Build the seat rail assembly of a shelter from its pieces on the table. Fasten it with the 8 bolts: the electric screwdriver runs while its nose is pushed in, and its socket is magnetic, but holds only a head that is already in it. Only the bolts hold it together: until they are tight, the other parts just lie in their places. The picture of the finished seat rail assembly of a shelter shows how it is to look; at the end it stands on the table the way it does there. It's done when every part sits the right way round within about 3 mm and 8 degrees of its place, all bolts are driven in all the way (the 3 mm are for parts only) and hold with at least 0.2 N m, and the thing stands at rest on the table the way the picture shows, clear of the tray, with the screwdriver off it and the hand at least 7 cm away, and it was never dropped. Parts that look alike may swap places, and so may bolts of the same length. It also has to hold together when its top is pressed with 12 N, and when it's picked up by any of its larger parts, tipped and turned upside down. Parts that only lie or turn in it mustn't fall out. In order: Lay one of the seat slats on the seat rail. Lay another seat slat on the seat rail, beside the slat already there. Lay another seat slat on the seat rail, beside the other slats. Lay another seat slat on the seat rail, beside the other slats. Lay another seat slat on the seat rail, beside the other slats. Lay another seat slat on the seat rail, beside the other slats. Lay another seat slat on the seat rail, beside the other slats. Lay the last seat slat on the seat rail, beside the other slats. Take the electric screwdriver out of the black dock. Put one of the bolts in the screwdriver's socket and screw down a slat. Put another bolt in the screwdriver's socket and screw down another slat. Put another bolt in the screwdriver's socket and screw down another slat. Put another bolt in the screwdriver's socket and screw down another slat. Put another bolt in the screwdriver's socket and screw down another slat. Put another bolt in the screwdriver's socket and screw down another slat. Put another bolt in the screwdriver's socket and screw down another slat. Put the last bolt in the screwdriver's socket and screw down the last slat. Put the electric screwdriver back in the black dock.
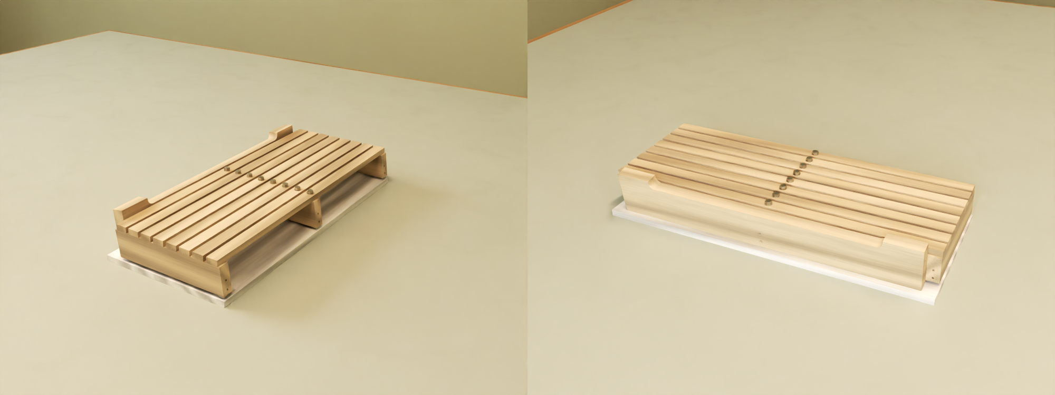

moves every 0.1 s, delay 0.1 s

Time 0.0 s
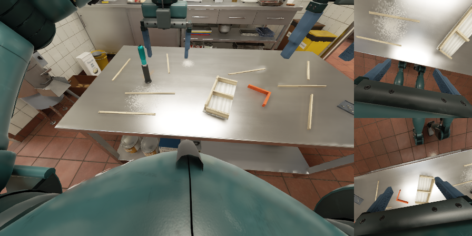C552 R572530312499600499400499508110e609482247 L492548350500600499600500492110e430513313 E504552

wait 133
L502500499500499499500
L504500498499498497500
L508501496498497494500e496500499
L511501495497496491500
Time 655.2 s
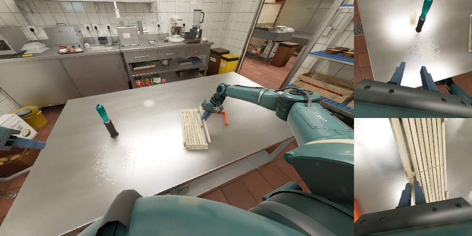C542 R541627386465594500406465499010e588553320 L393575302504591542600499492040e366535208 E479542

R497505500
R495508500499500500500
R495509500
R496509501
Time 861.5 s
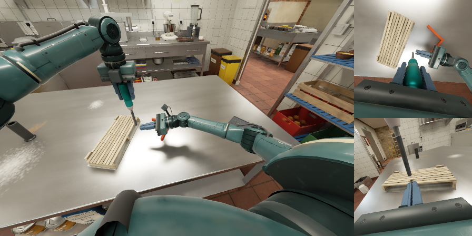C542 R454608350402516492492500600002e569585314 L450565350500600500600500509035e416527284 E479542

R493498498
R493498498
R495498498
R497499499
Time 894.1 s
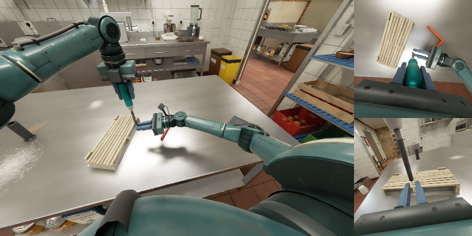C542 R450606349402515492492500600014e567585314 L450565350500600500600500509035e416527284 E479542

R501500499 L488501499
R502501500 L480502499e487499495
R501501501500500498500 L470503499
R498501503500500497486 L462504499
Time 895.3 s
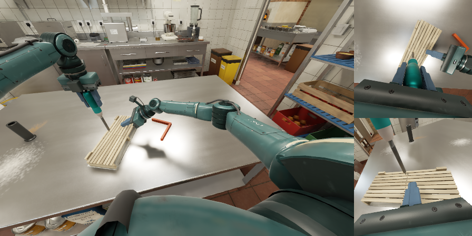C542 R427610357414551492491500600000e540566325 L413574350501600500600499509035e400532277 E479542

R483513503501501496500 L499509499
R488515500 L500506499
R492511499 L501503499
R495506499
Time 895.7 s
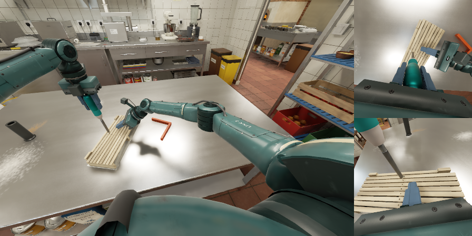C542 R420615358417556493492500600000e527565323 L412578350500600500600500509035e399534276 E479542

R498503500
hold
hold
hold
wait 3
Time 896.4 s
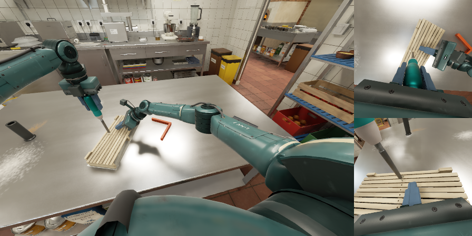C542 R419616358417556494492500600000e525567321 L412578349500600500600500509035e399534276 E479542

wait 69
L500500500
L500501499
hold
L500501499
hold
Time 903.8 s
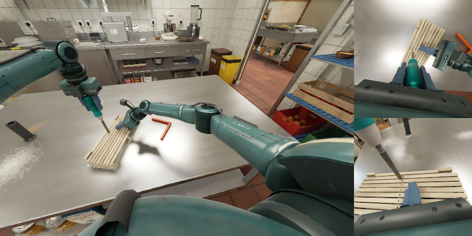C542 R419616358417556494492500600000e525567321 L412579349500600500600500509035e398534276 E479542

L500501500
L500501500
L500502500
L500502500
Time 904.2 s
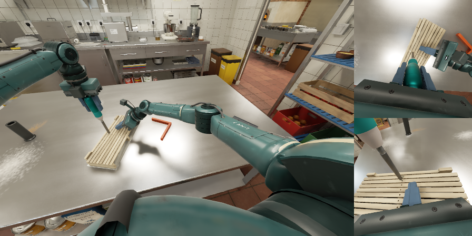C542 R419616358417556494492500600000e525567321 L412580349500600500600500509035e398535276 E479542

L499502500
L499501500
L500501500
L500501500
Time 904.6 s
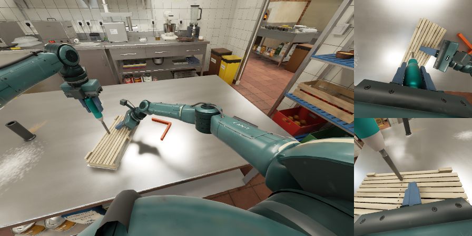C542 R419616358417556494492500600000e525567321 L412581349501600500600499509035e398535275 E479542

hold
L500500500
L500501500
hold
L500499500
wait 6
L500500500
hold
hold
hold
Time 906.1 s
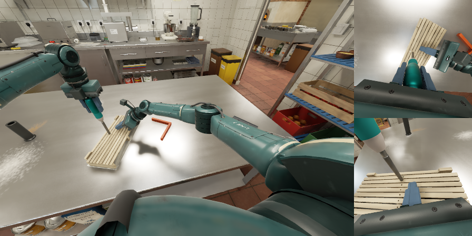C542 R419616358417556494492500600000e525566321 L412581349501600500600499509035e398536276 E479542

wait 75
L500501500
L500502500
R500501500 L500503500
R500502500 L500505500
R500503500 L500506500
L500506500
R499501500
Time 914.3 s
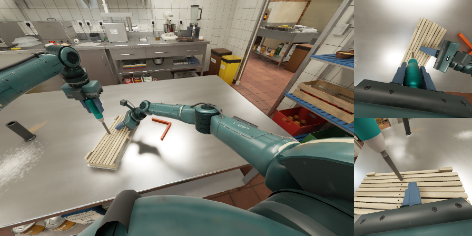C542 R419617358417556494492500600000e525567321 L412582349500600500600500509035e398536276 E479542

hold
R500501500 L500505500
R500502501
R500502501
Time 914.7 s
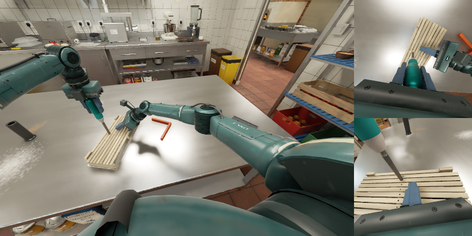C542 R419617358417555494492500600000e525567321 L412582349500600500600500509035e398536276 E479542

L500506500500500500500
R500501500
hold
hold
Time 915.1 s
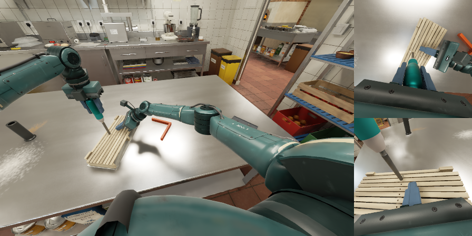C542 R419617358417555494492500600000e524567321 L412582349500600501600500509035e398536276 E479542

hold
hold
hold
L499505500
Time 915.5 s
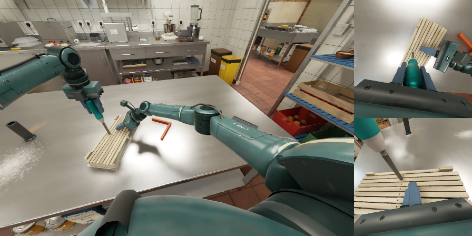C542 R419617358417555494492500600000e525567321 L412582349500600501600500509035e398536276 E479542

hold
hold
hold
L500505500
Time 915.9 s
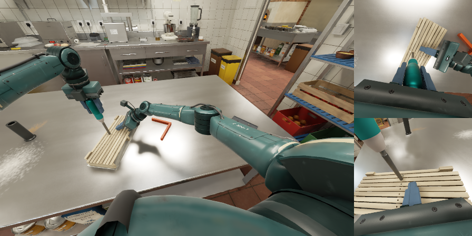C542 R419617358417555494492500600000e525567321 L412582349500600501600500509035e398536276 E479542

hold
L500506500
hold
hold
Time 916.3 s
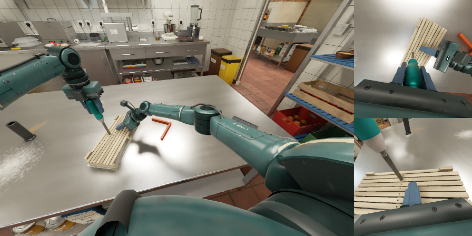C542 R419617358417555494492500600000e525567321 L412582349500600501600500509035e398536276 E479542

L499505500
hold
hold
hold
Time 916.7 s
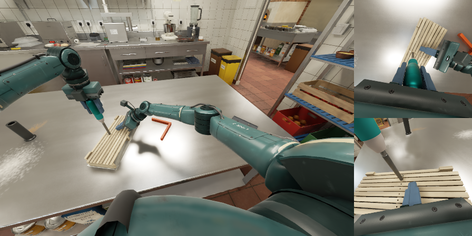C542 R419617358417555494492500600000e525567321 L412583349500600501600500509035e397536276 E479542

hold
hold
hold
hold
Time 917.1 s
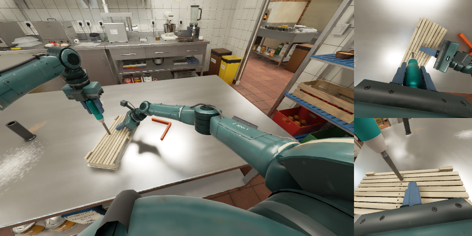C542 R419617358417555494492500600000e525567321 L412583349500600501600500509035e397537276 E479542

L499506500
hold
hold
hold
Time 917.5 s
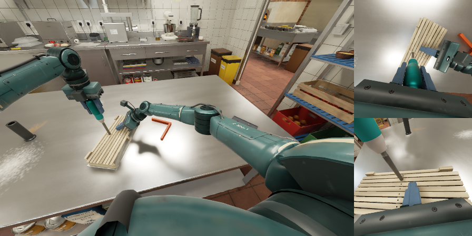C542 R419617358417555494492500600000e525567321 L412583349500600501600500509035e397537275 E479542

hold
hold
L500506500
hold
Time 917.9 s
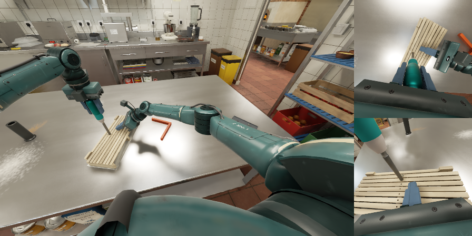C542 R419617358417555494492500600000e525567321 L412583349500600501600500509035e397537275 E479542

hold
hold
hold
hold
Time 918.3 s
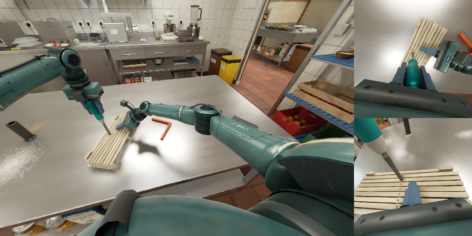C542 R419617358417555494492500600000e525567321 L412583349500600501600500509035e397537275 E479542

hold
hold
hold
hold
